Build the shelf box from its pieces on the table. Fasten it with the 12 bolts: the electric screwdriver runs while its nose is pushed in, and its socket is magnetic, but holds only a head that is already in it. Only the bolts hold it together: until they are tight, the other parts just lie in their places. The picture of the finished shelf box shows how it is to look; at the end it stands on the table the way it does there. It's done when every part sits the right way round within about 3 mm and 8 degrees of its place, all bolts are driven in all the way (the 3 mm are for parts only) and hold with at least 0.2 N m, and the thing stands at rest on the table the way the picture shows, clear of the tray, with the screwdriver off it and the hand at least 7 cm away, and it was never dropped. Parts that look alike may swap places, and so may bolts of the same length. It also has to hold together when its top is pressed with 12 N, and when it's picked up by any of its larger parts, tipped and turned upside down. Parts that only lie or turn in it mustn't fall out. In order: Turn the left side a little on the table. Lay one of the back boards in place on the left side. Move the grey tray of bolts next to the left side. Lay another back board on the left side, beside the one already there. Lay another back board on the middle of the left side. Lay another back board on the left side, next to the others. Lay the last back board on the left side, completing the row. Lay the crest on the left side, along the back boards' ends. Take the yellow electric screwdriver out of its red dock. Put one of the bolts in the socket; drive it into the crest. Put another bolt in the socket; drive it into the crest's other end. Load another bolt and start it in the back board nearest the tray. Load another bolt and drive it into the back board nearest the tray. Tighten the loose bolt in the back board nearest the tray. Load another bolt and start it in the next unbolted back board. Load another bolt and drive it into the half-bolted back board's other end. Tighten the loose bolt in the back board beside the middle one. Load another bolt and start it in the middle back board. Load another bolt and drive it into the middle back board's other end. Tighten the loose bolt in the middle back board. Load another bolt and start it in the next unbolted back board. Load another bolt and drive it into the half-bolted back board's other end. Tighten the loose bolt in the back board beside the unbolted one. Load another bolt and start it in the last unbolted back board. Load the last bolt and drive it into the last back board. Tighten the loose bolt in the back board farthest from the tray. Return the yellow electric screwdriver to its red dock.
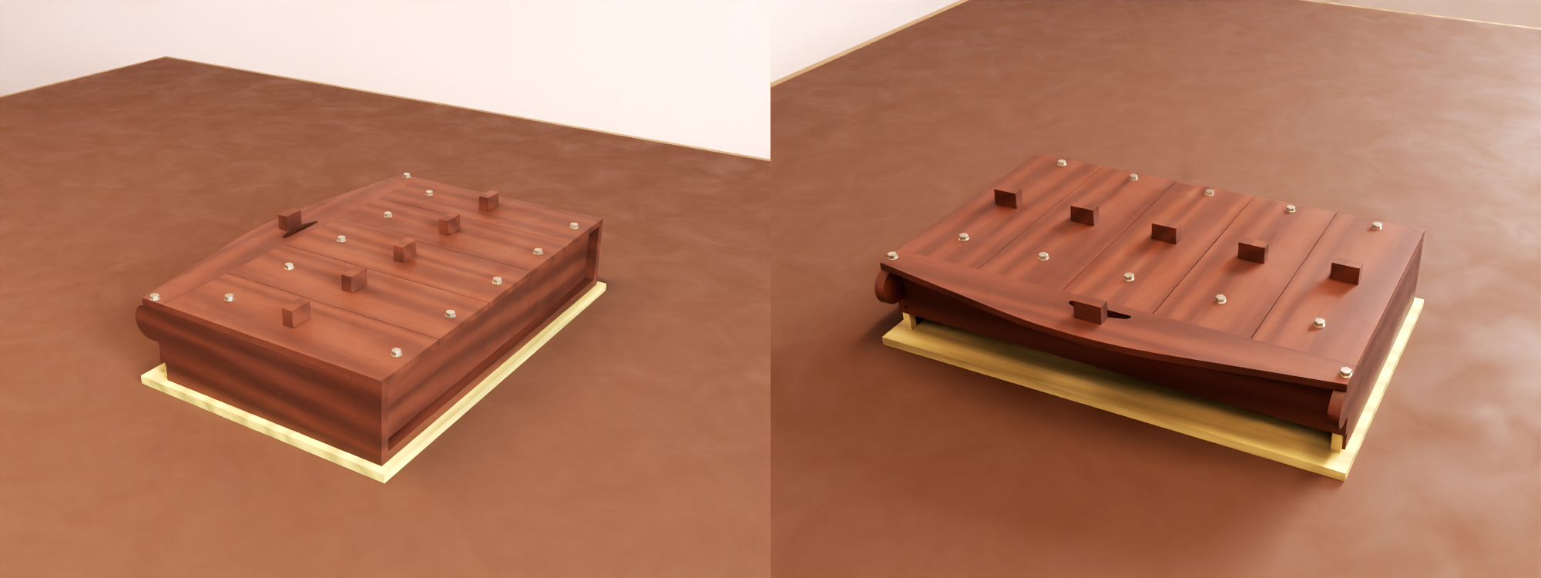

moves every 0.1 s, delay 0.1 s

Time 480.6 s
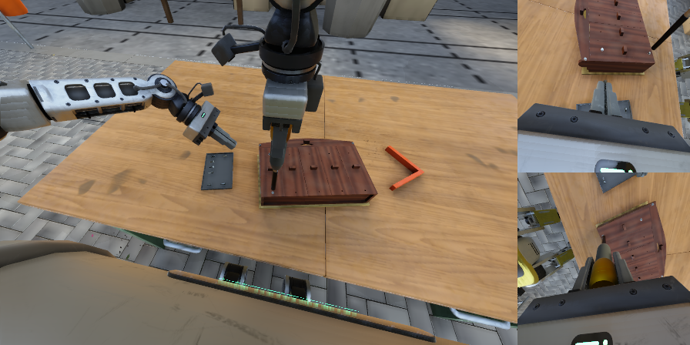C555 R507558306501600500516500599034e574488283 L480594340572567485480500402002e392536299 E511555

R500487540500502500500
R501492546500502500500
R501498546500502500500
R501503543501502500500
R501508536501502500500
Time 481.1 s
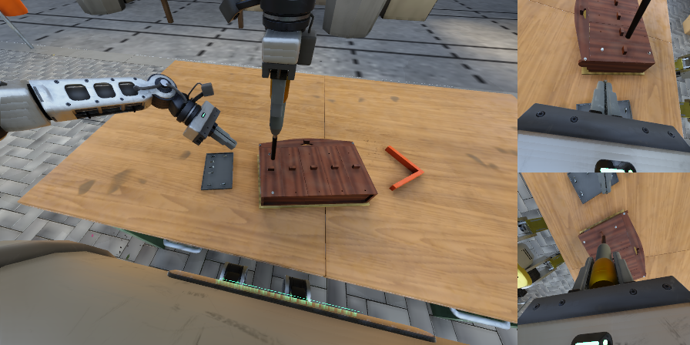C555 R508553328500600499519500598034e568492287 L480594340572567485480500402002e392536299 E511555

R501511524
R500510513
R500505504
hold
hold
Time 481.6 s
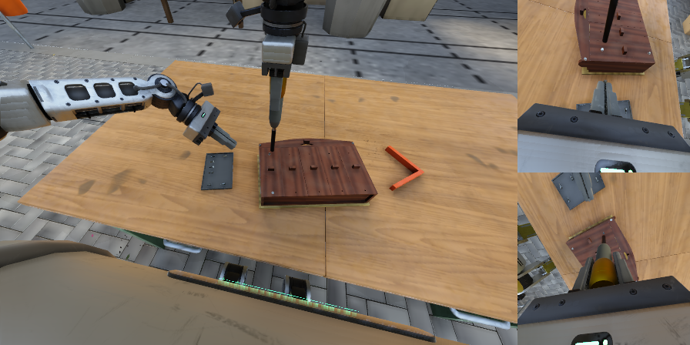C555 R508558337500600500520500598034e563498291 L480594340572567485480500402002e392536299 E511555

R500499500
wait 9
R499501500
R496504501
R496507501
R497507501
